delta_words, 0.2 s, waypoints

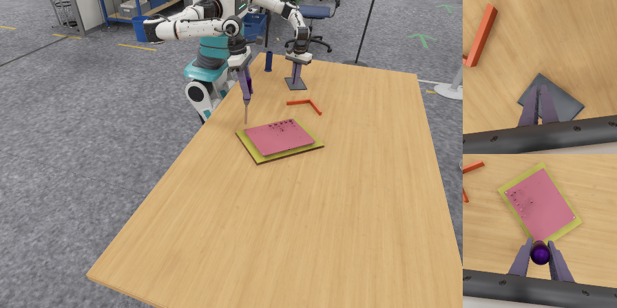R 68 576 1059, 25 97 -8, -34 0 -94, 32. L 348 743 1496, 0 100 0, -76 0 65, 7. Base. Camera 783, 0 64 76, 100 0 0

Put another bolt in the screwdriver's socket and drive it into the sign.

R right 1 down 2 tipaway 0 close 32 L right 1 down 4 away 1 open 5 B500500500
